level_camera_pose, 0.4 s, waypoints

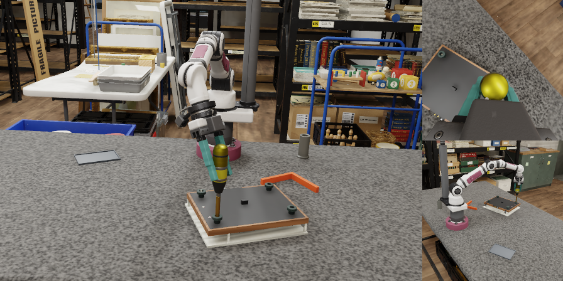R 38 425 987, 31 89 -33, -73 0 -68, 36. Camera 608, 1 33 94, 100 -4 0
R509606497531589467427500432036

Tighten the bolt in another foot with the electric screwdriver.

R509607497531589467427500432000
